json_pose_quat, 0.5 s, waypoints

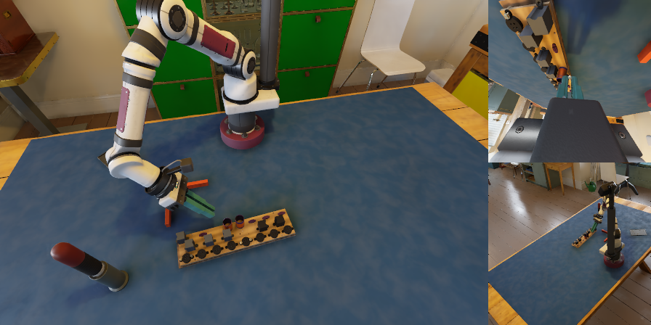R 355 -149 77, 15 57 -81, -99 14 -8, 6. Camera 654 -95 614, -63 9 -77, 18 98 -3
{"arm": {"position": [0.355, -0.149, 0.077], "rotation": [0.257, -0.632, 0.710, 0.173], "gripper": 0.006}}

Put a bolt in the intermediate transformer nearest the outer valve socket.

{"arm": {"position": [0.396, -0.174, 0.086], "rotation": [0.038, -0.718, 0.695, -0.009], "gripper": 0.000}}
